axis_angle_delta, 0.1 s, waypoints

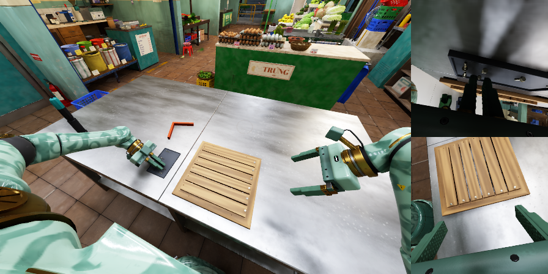R 461 -136 192, 1 59 -81, 100 -3 -1, 110. L 398 353 20, 1 -79 -61, 100 1 0, 10. Base. Head 23 46. Camera 162 32 562, 64 27 -72, 39 -92 0

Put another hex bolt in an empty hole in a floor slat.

right position: 0.0 0.0 0.0
left position: 0.0 -0.3 -0.2; rotation: -0.07 -0.12 0.99 0.2
base: 0.0 0.0 0.1
head: 0.1 -0.1
